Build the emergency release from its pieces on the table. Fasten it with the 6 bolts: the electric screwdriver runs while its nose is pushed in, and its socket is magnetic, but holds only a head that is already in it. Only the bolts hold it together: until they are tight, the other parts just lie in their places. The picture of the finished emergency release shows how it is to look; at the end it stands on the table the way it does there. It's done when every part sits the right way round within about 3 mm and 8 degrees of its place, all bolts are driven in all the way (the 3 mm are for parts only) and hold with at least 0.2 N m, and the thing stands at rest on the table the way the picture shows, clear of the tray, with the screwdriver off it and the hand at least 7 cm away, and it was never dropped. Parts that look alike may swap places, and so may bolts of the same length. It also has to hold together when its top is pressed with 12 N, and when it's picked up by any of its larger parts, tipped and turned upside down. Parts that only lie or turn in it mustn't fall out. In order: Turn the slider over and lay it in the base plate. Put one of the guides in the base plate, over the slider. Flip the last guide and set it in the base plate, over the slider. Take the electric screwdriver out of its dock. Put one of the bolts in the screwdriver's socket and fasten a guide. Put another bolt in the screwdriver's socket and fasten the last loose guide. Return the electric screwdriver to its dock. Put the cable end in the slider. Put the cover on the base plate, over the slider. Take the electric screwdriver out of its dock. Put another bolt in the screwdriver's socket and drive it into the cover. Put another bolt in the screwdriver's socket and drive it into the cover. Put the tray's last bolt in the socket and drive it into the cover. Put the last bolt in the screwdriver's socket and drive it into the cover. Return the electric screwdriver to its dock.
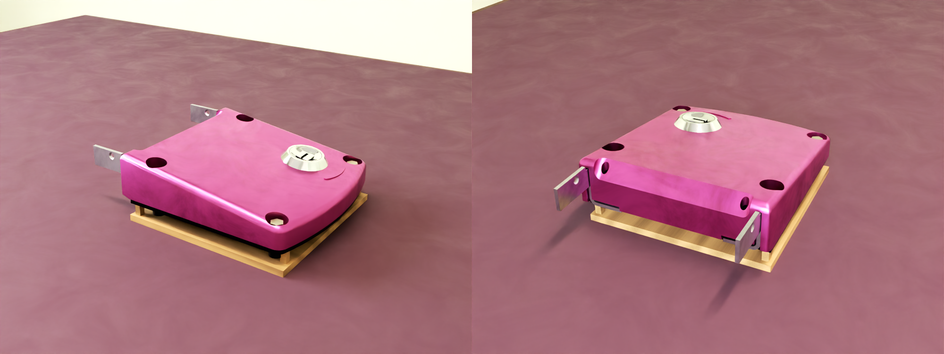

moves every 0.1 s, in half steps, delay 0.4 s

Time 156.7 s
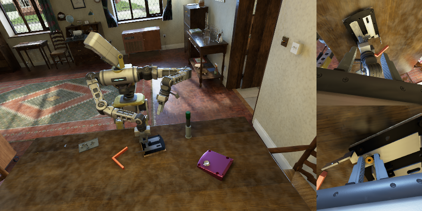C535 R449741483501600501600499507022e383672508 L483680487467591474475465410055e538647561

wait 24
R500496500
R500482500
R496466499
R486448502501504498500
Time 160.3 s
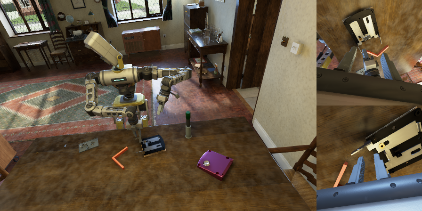C535 R434723483507600500599493491022e360668500 L483680487467591474475465410055e538647561

R411466495503528490500
R414460495501528488500e407498530
R415456496500530490500
R414458501502530491500
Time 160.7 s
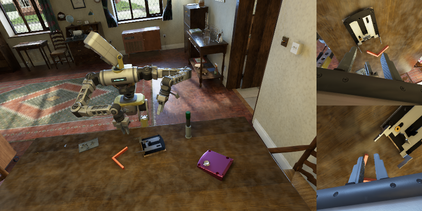C535 R417716483514599498595486472022e342667500 L483680487467591474475465410055e538647561

R412458501502528491500
R408460503500528490500
R405462503500530490500
R406462502503530490500
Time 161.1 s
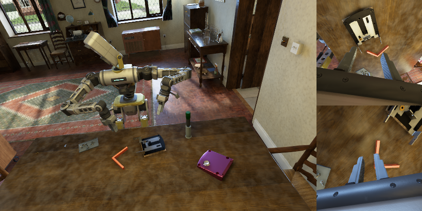C535 R399707482521598495585479452022e322666506 L483680487467591474475465410055e538647561

R410462500501528488500
R411460498500528490500
R411458498500528490500
R411458498502528491500
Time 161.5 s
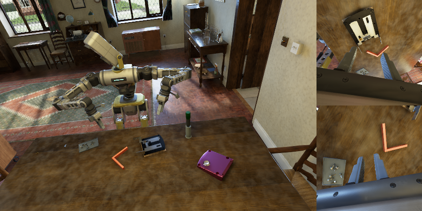C535 R379698483527596489570473434022e303662518 L483680487467591474475465410055e538647561

R413460499502528491500
R416464499500528490500
R423468499500524490500
R441476498500518493500
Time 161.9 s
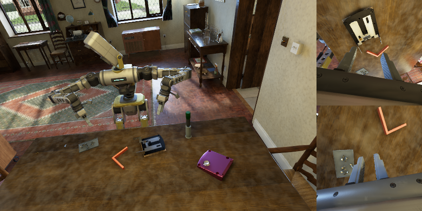C535 R357688483532593483550468420022e286654538 L483680487467591474475465410055e538647561

R463484500501512496500
R483492500
R494498501500502500500
hold
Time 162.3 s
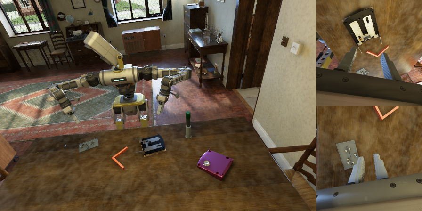C535 R342681483535591477534465413022e281649550 L483680487467591474475465410055e538647561

hold
hold
R502500497 L502500501 B498500505
R510500493500498500500 L510500507500498500500 B493500515
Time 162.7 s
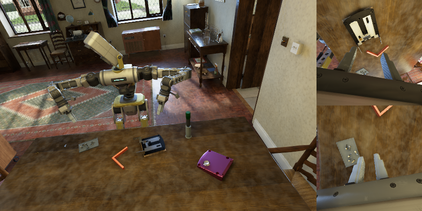C535 R339680483535590476530464411022e280647554 L483680487467591474475465410055e538647561

R522498487500494500500 L521500519500494500500 B487500528
R534498483500490500500 L532498527500490500500 B482499540
R541500479499490502500 L534498531500488500500 B477499551
R538500481499490502500 L530500532500490500500 B473499560
R538498486500490500500 L528500532500492500500 B469498567
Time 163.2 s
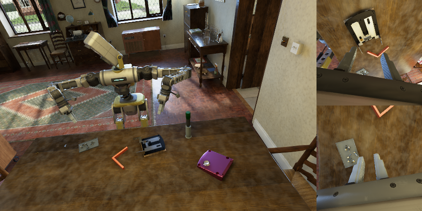C535 R341680481536590477532465412022e281647552 L486680490468591473477465409055e538647566

R534498490500492500500e521504469 L522500529500492500500 B467498573
R527500495500494500500 L514500522500494500500e490486532 B465497576
R520500497e512500486 L511500517500496500500 B465497577
R509502499500498500500 L505500511500498500500e493502512 B466497576
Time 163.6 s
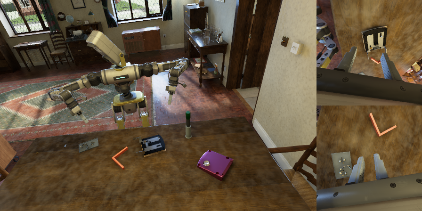C535 R368680479540591486553465423022e295652529 L506680523476591466500465406055e535640618

Re500496500 L501498502 B468498573
R493502499 L497502495e505510493 B470498567
R487498499499504498500 L495500485500504500500 B473499560
R476502499500506500500 L493500477500506500500 B477499551
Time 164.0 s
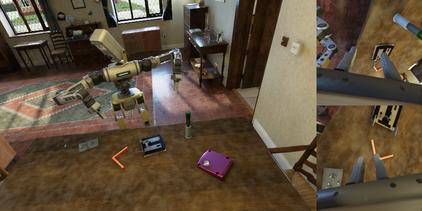C535 R396680488542591498572465440022e312653516 L517680567485591460525465410055e519638666

R468500494500508500500 L493498468500506500500 B482499540
R462500493500508500500 L492500461500508500500 B487499528
R456500491500510500500 L492500455502510499500 B493500516
R455502493500510500500 L492500452502510500500 B496500506
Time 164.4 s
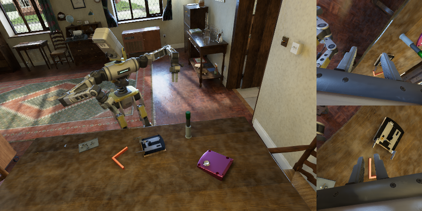C535 R411680500542590505581465454022e322652513 L516680599493591458541464416055e503640694

R459502493500510500500 L494502456500510500500 B491500500
R468500495500508500500 L493500469500508500500 B481500499
R480496501 L493498487 B469501500
R493498504 B458500501
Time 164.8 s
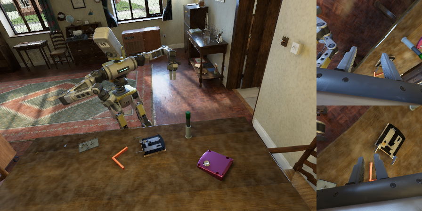C535 R409680503542591505582465455022e317649517 L513680603493591458542465416055e503645694

B449500501
B443500501
B438500501
L500500500 B435500501
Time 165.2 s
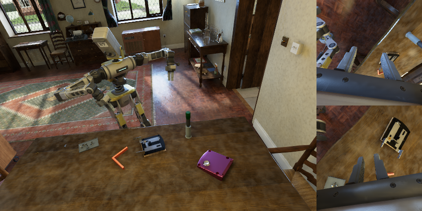C535 R398680507542591503580465451022e308647526 L507680603491591459538465414055e502647695

B433500501
B433500501
B436500501
B441500501
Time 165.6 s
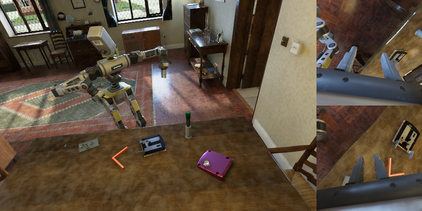C535 R381680528542591503580465451022e288647549 L489680624491591459538465414055e481647719

R500500498 B447500501
B454500501
L501500498500502500500 B463500500
B473500500
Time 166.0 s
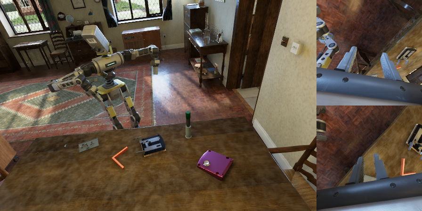C535 R364680548542591503580465451022e274647565 L472680643492591459538465415055e467647735

R501502498 B484500500
B495500499
R498502499502502500500 L499502494 B506500493
R487502497502504500500 L498502484500502500500 B516500484
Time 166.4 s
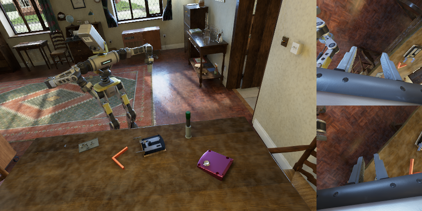C535 R350680563542591503580464452022e260647580 L459680659492591459538465415055e453647751

R474502496500506500500 L495502472500506500500 B525499473
R466500496500508500500 L493500465500508500500 B534499463
R465500500500508500500 L490500463500508500500 B542498454
R467502502501508502500 L491502465500508500500 B549498446
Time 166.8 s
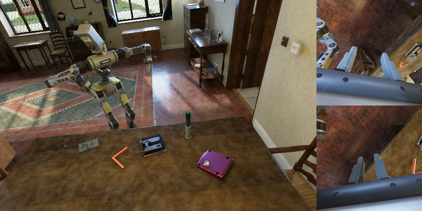C535 R347680565543590503579464451022e257647583 L457680660491591459537465414055e452648752

R469502503501508502500 L489502470500508500500 B555497439
R472502505502508499500 L490500474500508500500 B561496434
R476500505502506499500 L489500476500506500500 B565495429
R480502504500504500500 L490500481502504499500 B568495426
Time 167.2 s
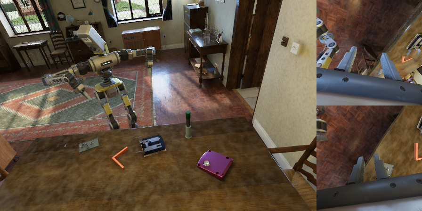C535 R336680554543590496570464439022e249643588 L459680631485591460524464410055e469650722

R485502506500504500500 L490500487502504499500 B569495424
R492500506 L493500493500504500500 B569495424
L498500497 B568496426
R500500497 L500500500 B565496429
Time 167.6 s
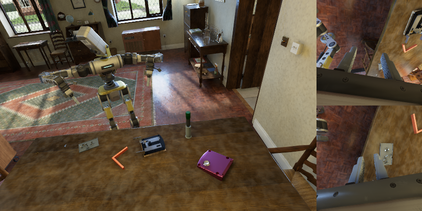C535 R320680538540590486553465423022e244640592 L458680581475590465500464407055e488653667

R504500496500498500500 L504500504500498500500 B561496433
R505500494 L507498510500496500500 B556496438
R511500491500496500500 L511498512500494500500 B550497445
R515500487500494500500 L517500513500494500500 B543498453
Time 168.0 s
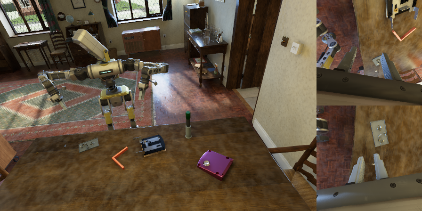C535 R300680521535590476530465411022e241638594 L444680525467591474474465410055e496653592

R520500482500494500500 L523500516497494500500 B534499462
R522498481500492500500 L527498518497492501500 B525500472
R525498478499492502500 L530498521500492500500 B516500482
R526498476499492502500 L533498519500492500500 B507500492
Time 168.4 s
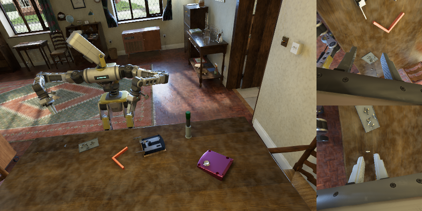C535 R287680510531590471517465408022e239639591 L431680494464591479462465414055e493653560

R526500476500492500500 L531498518500492500500
R522498482500492500500 L527498518500492500500
R514500487 L516500512
R505500491500498500500 L507502504
